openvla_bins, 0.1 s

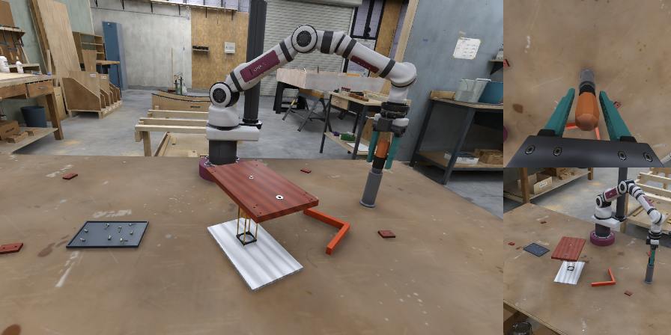R 385 -18 795, -8 92 38, 59 35 -73, 48. Camera 407, 7 -92 -38

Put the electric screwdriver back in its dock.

128 128 128 128 128 128 154
